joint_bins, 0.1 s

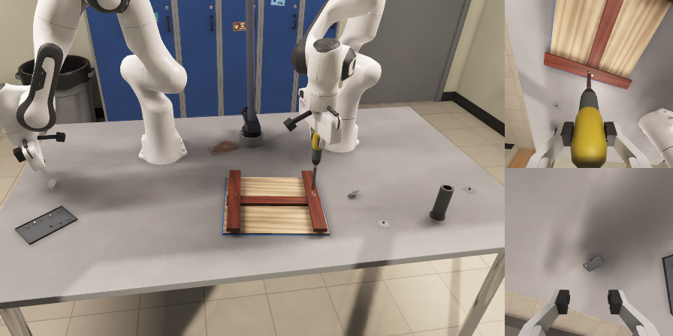R joints -38 13 -29 145 11 37 -8, 215 -746 848, -7 20 -98, 93 36 1, 44. L joints 66 -11 -34 141 -10 50 -41, 446 124 1014, -1 4 -100, -99 -17 0, 34. Camera 1417 -241 1576, -82 14 -55, 16 99 2

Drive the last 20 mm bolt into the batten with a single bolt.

128 128 128 128 128 127 128 141 128 128 128 128 128 128 128 0
